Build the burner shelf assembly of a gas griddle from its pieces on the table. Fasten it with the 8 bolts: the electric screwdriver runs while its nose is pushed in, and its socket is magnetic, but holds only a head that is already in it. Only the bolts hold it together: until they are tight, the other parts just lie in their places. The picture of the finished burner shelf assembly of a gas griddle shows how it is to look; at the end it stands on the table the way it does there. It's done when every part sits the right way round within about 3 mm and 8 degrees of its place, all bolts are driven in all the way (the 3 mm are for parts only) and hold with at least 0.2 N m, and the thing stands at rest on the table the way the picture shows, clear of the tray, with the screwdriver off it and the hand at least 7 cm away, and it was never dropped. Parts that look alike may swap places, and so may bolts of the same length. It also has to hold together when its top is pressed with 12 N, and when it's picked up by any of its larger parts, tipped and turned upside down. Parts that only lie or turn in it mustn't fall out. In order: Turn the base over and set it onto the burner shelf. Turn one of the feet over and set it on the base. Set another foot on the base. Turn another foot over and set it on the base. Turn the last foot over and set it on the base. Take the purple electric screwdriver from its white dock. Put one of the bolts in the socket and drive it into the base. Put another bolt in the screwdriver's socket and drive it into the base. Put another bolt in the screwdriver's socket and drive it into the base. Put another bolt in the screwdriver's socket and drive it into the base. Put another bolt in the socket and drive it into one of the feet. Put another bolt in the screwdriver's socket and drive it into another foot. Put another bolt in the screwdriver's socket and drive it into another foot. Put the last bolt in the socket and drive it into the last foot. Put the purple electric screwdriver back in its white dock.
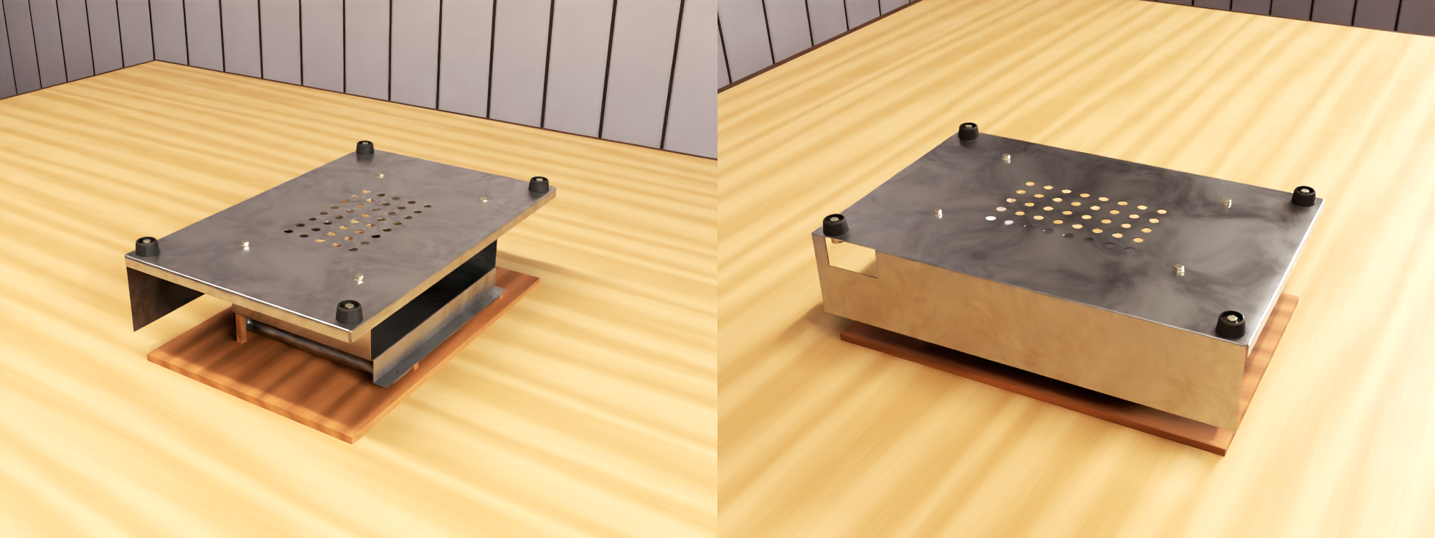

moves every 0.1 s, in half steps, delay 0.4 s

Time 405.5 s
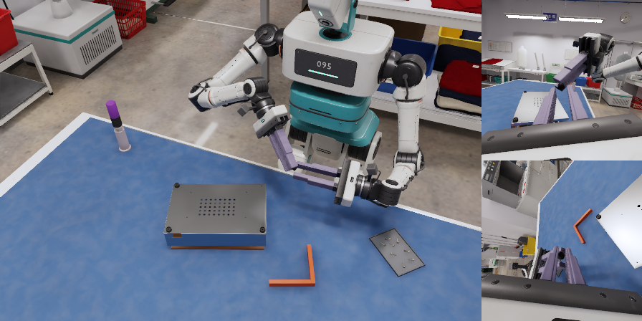C545 R526720460537556426454581537016e455721554 L530724462405494531531476592027e630757501

R464568530493464564500 L581558459475506446500
R460566531491464565500 L585560455475508446500
R460564531493464564500 L587558454475508443500
R462564532493464561500 L584556454475506443500
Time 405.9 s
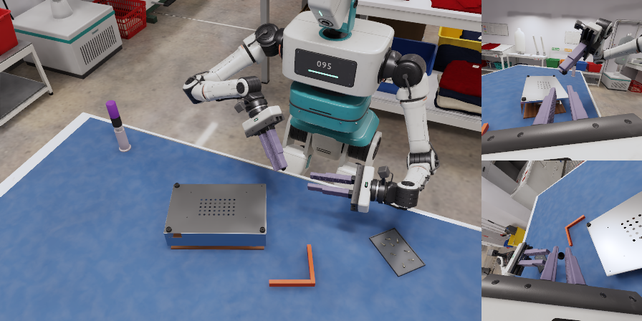C545 R519726465533561428429566524016e450717561 L542732457407516532529478593027e639753496

R467560527494472551500 L587554451473506445500
R476556521496480538500 L594552450473506445500
R487544513498488521500 L595550448475506443500e527436465
R497528506500496508500 L592548448475506443500e523436466
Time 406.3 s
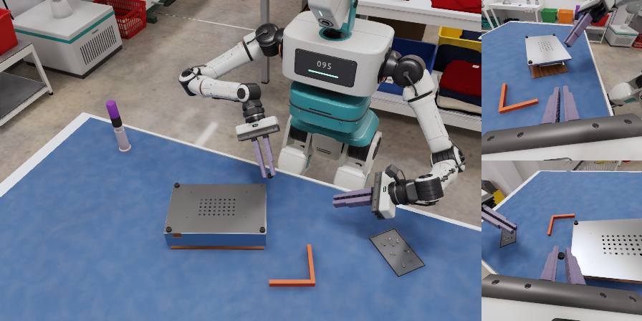C545 R510741472520569431403525497016e445714569 L561746448424558530526485595007e652740483

R503514500 L592546448473506445500e516442473
R503506500 L594544450475506446500
R500502500 L585542455476506450500
R500502500 L570544462480506457500
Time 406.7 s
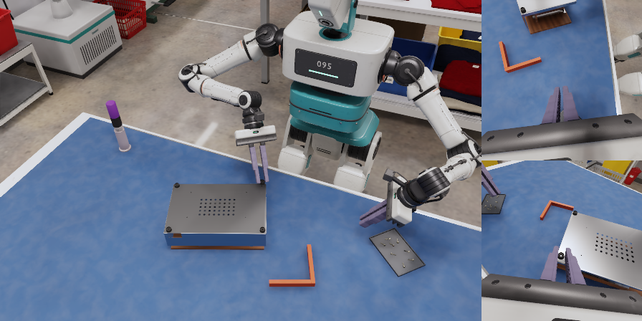C545 R506752476512571431401501483016e444714575 L581757436458589518525492596007e658727475

L545540475487504473500
L521534490494502489500
L507522499499500496500
hold
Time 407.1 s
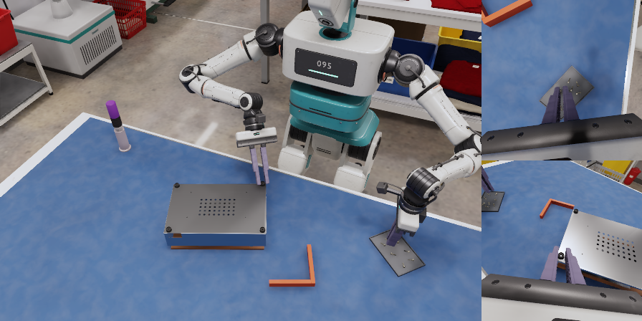C545 R506753476512571431401500483016e445715575 L601767426496600502528499596007e660718471

hold
hold
hold
hold
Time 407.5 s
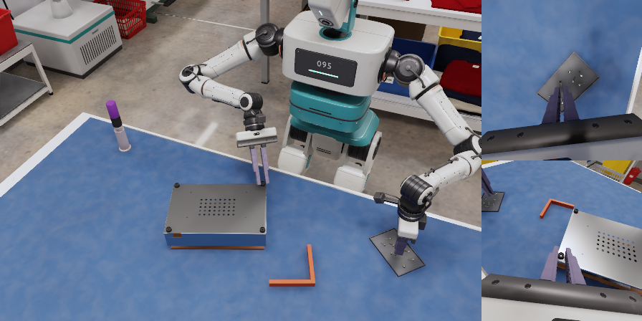C545 R506753476512571431401500483016e445715575 L606773424505600498529500596007e660719471

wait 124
R500504500
R497506500
R497506500
R497506500
R499506501
R499504499500500500515
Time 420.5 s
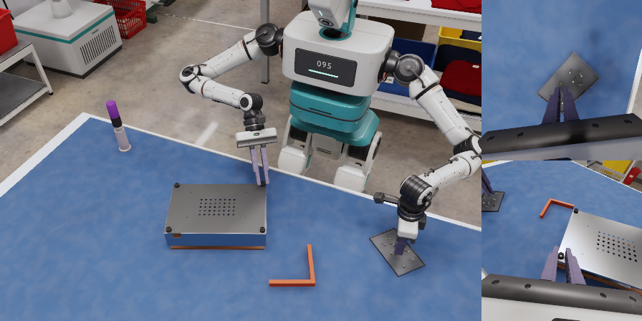C545 R506753476512571431401500483016e445715575 L605773424505600498529500596007e660719471

R499502499499500499510
hold
hold
hold
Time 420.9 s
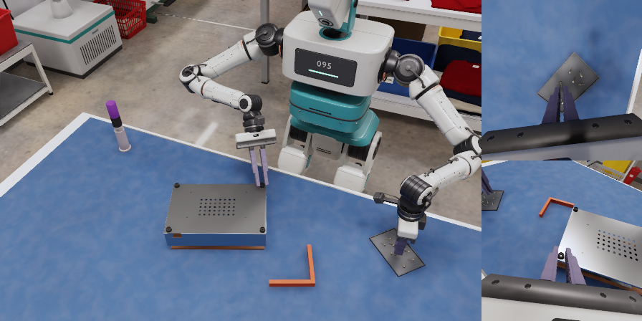C545 R506755476512571431401500483016e445715576 L605773424505600498529500596007e660719471

hold
hold
hold
hold
hold
